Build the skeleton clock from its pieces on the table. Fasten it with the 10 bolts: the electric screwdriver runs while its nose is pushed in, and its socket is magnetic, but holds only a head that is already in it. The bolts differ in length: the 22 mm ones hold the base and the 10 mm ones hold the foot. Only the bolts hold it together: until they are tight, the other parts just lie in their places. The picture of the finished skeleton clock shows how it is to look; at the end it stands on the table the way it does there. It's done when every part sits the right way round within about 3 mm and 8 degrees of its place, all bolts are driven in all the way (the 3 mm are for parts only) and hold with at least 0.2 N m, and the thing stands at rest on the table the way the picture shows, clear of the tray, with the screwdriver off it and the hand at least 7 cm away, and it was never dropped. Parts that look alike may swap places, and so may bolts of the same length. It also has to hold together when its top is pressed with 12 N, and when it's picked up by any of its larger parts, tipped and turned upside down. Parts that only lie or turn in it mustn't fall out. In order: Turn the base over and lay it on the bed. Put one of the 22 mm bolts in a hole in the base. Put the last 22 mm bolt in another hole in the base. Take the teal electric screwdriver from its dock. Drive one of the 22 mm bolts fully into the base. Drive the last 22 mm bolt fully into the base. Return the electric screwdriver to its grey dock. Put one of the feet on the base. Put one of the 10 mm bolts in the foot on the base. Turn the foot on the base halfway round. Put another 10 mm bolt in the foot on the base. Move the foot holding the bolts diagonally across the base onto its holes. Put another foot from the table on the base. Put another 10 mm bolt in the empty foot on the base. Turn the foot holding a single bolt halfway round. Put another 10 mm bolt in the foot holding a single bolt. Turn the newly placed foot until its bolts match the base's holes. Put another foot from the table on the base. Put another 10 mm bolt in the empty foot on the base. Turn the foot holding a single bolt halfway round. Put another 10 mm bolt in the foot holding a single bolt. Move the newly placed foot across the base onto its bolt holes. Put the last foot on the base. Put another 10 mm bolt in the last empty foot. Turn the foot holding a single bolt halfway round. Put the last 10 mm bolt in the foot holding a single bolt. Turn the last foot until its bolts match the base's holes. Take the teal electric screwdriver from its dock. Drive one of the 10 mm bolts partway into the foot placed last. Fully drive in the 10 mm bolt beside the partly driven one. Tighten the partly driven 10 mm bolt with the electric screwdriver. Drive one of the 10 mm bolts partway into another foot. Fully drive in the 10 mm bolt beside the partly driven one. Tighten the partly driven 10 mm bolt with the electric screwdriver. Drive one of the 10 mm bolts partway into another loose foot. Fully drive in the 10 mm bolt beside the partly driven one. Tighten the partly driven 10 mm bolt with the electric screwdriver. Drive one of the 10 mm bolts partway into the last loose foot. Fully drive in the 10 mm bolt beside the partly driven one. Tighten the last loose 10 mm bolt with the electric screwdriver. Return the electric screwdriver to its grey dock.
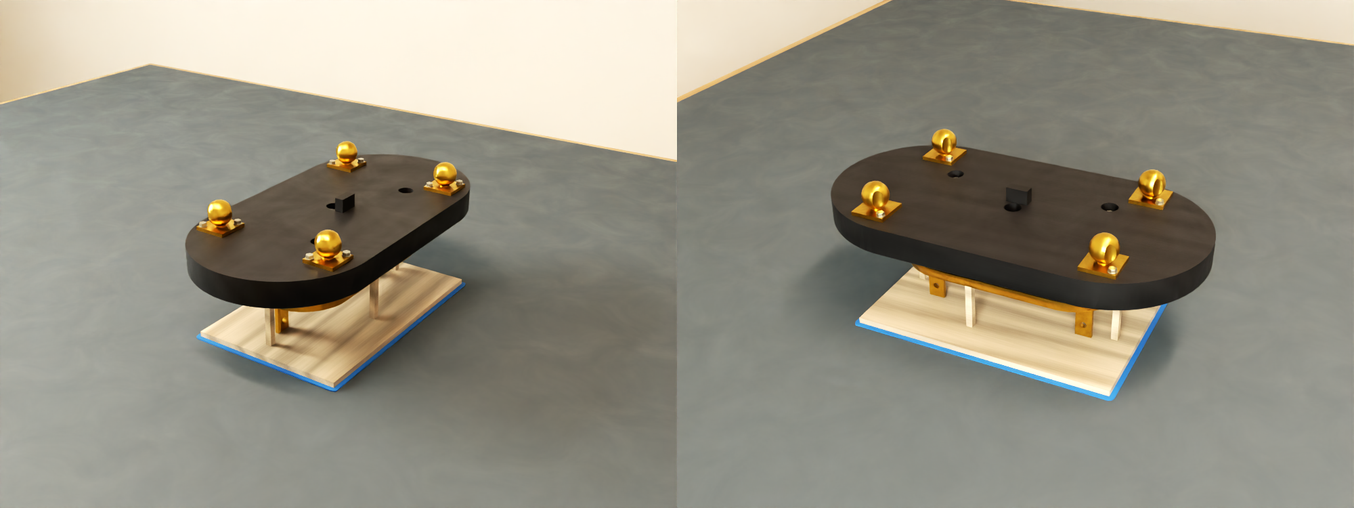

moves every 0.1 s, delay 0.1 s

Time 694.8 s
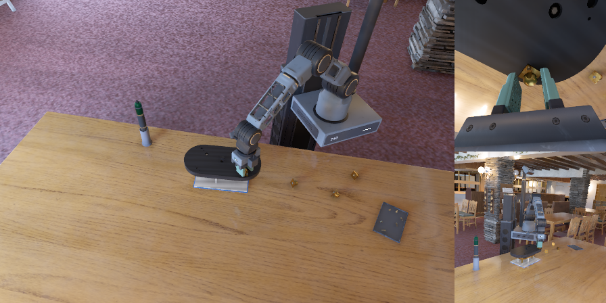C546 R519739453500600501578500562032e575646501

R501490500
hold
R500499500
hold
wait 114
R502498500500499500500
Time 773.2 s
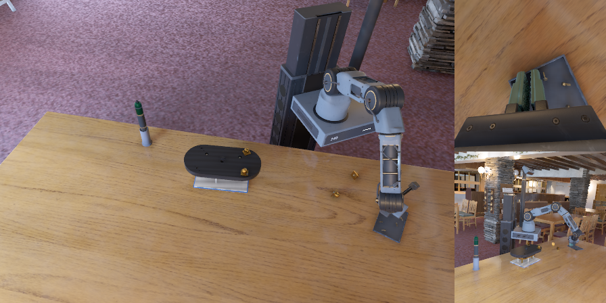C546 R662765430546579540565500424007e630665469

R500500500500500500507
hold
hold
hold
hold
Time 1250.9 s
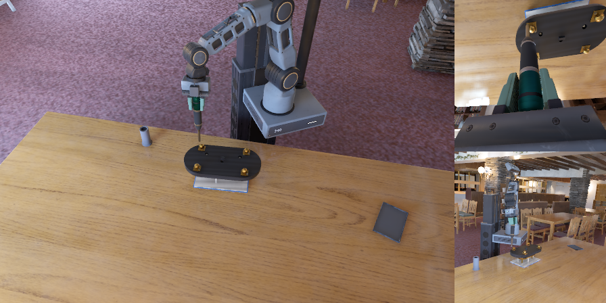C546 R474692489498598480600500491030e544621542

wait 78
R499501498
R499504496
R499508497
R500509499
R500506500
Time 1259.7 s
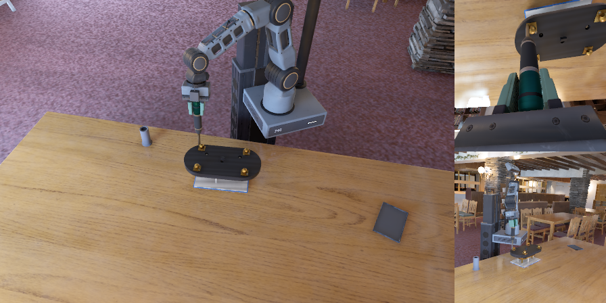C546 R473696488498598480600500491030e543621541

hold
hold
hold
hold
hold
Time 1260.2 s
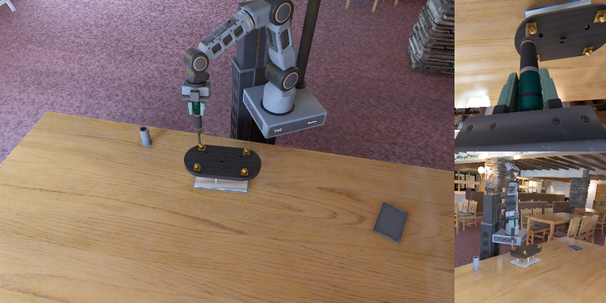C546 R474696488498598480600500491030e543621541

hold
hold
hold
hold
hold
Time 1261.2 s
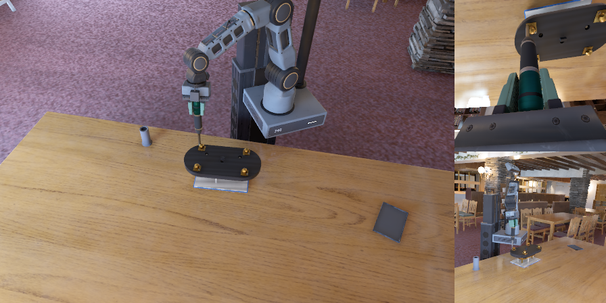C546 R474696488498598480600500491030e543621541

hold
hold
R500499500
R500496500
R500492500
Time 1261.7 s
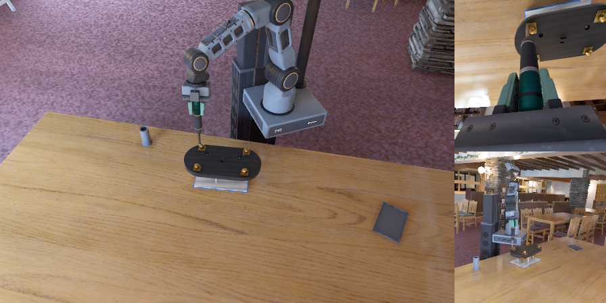C546 R474696488498598480600500491030e543621541

R500489500
R500490502
R500493504
R500496504
R500498502
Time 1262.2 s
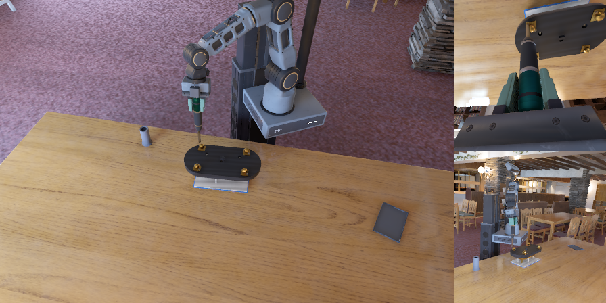C546 R474692488498598480600500491030e544621542

hold
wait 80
R501501498
R501504496
R501507497
R501509499
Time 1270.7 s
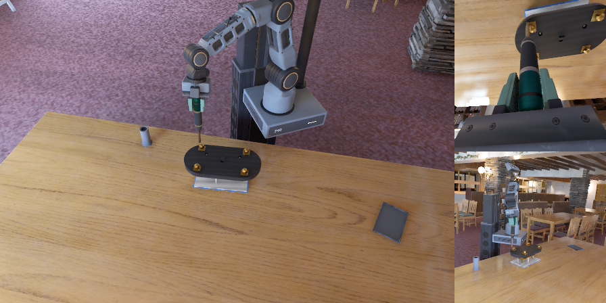C546 R474693488498598480600500491030e544621541

R500506500
R500503500
hold
R500500500
R499500500
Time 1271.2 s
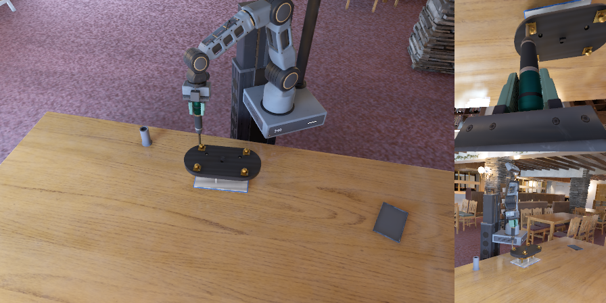C546 R474696488498598480600500491030e543621541

R499500500
hold
hold
hold
hold
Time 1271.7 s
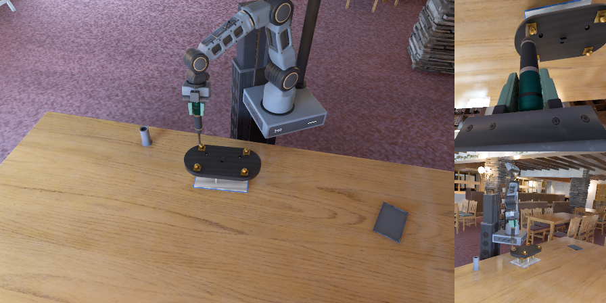C546 R474697488498598480600500491030e543621541

hold
hold
hold
hold
hold
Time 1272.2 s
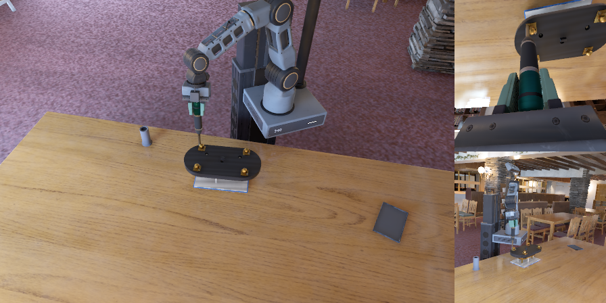C546 R474697488498598480600500491030e543621541

hold
hold
hold
hold
hold
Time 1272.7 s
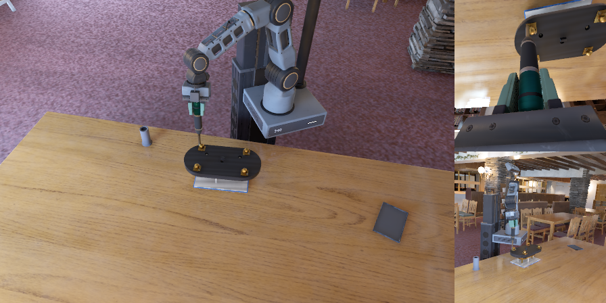C546 R474697488498598480600500491030e543621541

hold
hold
hold
hold
R500500500
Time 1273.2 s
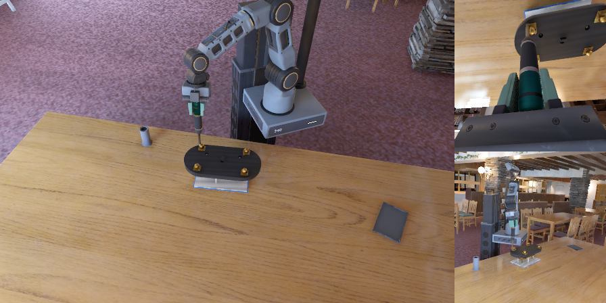C546 R474697488498598480600500491030e543621541

hold
hold
hold
hold
hold
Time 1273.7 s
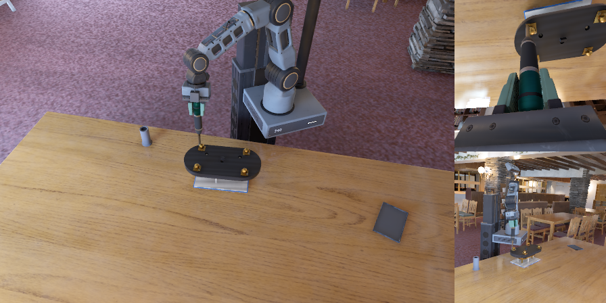C546 R474697488498598480600500491030e543621541

hold
hold
hold
hold
hold
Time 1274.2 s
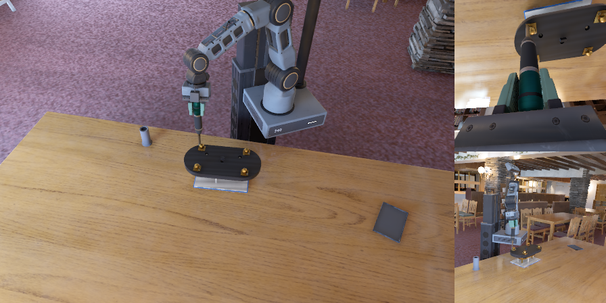C546 R474697488498598480600500491030e543621541

hold
hold
hold
hold
hold
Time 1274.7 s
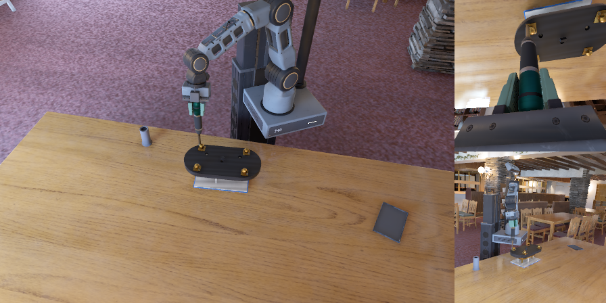C546 R474697488498598480600500491030e543621541

hold
hold
hold
hold
hold
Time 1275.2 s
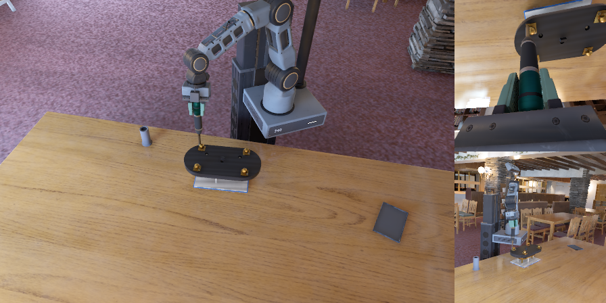C546 R474697488498598480600500491030e543621541

hold
R500500500
R500501500
R500503500
R500504500
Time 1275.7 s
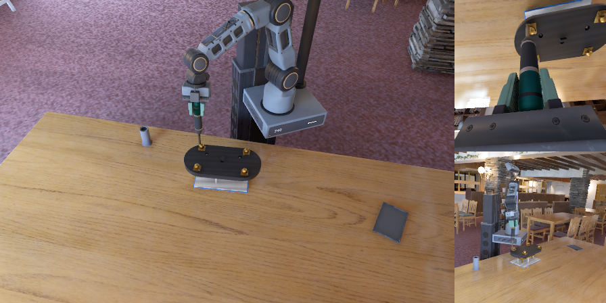C546 R474697488498598480600500491030e543621541

R500504500
hold
R500503500
hold
R500504500
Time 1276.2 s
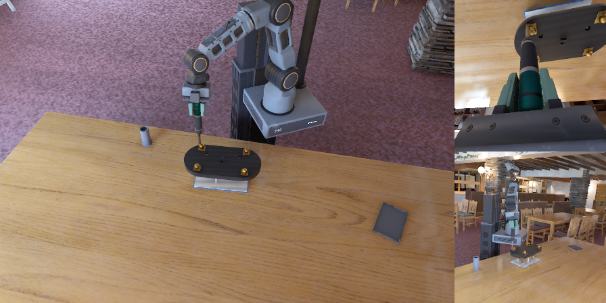C546 R474698488498598480600500491030e543621541

hold
R500503500
hold
hold
hold
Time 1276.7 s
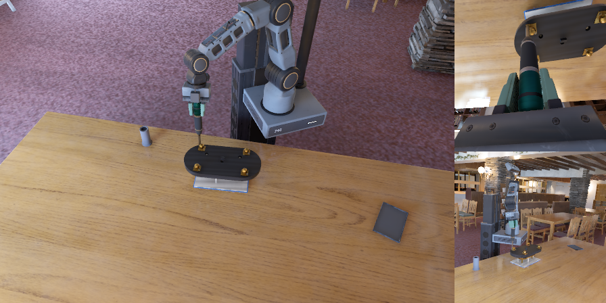C546 R474698488498598480600500491030e543621541

hold
hold
hold
hold
hold
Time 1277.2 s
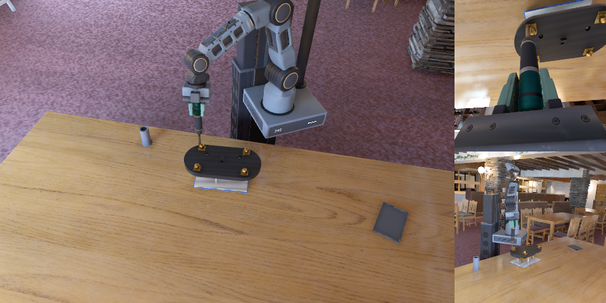C546 R474698488498598480600500491030e543621541

hold
hold
hold
hold
hold
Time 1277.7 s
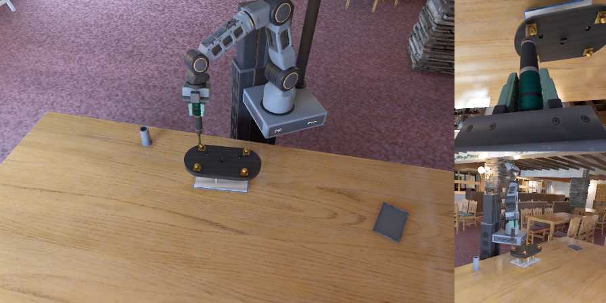C546 R474698488498598480600500491030e543621541

hold
hold
hold
R500499500
R500496500
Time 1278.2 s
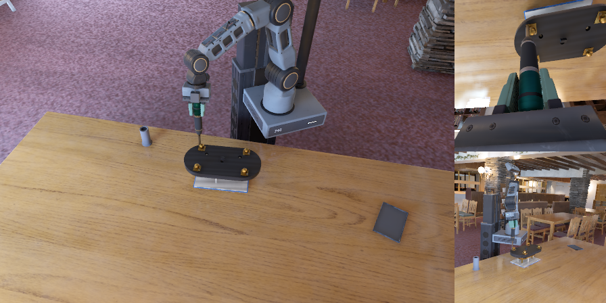C546 R474698488498598480600500491030e543621541

R500491500
R500484500
R501486502
R500492504
R500496504
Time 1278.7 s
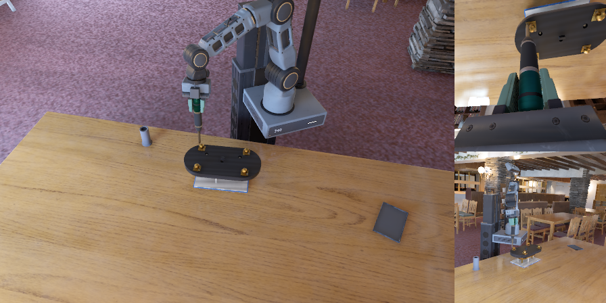C546 R474693488498598480600500491030e544621541

hold
hold
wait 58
R500498500
R501495499500499500500
R503493497500496500500
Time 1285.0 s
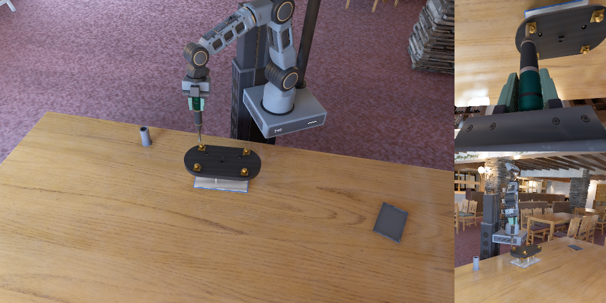C546 R474692489498598480600500491030e545621542

R508495489500489499500
R512498484500484499500
R509503488500488500500
R504505495500495500500
R501503499
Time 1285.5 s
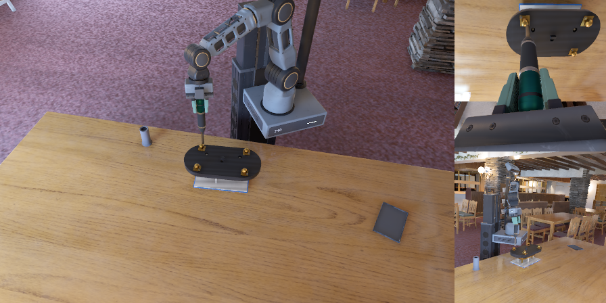C546 R478691484502598480600499509030e544621540

hold
hold
hold
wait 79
R500501498
R500504496
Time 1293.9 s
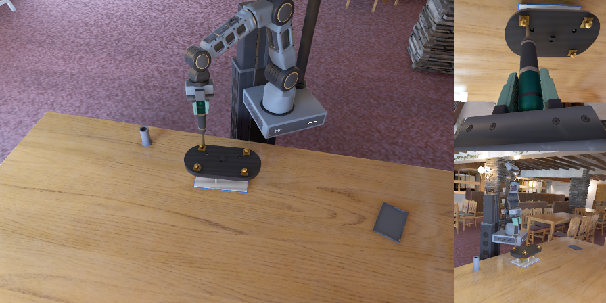C546 R478692483503598480600499510030e544621540

R500507497
R500509499
R500506500
R500503500
R500501501
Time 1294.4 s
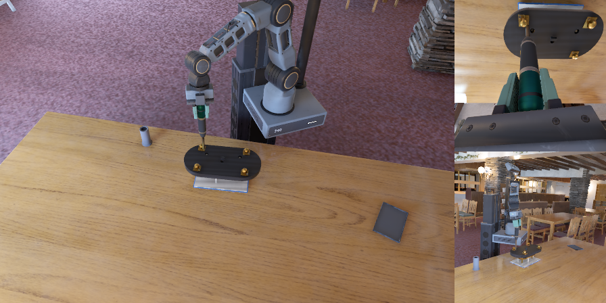C546 R478696482503598480600499510030e543622539

R500501501
R500500500
R501500499
hold
hold
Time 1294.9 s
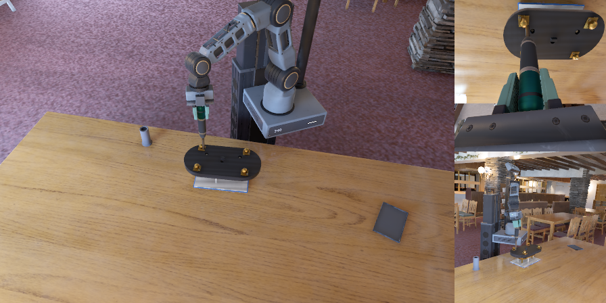C546 R478697482503598480600499510030e542622539

hold
hold
hold
hold
hold
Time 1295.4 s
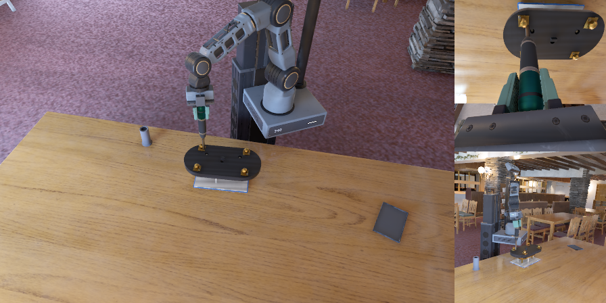C546 R478697482503598480600499510030e543622539

hold
hold
hold
hold
hold
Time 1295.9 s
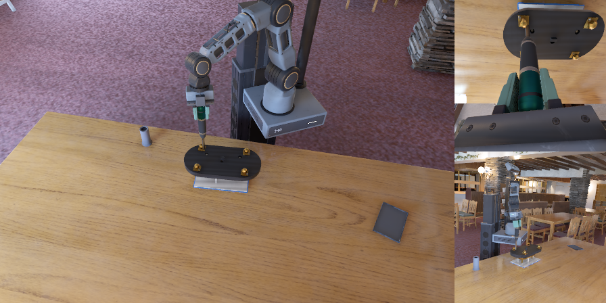C546 R478697482503598480600499510030e543622539

hold
hold
hold
hold
hold
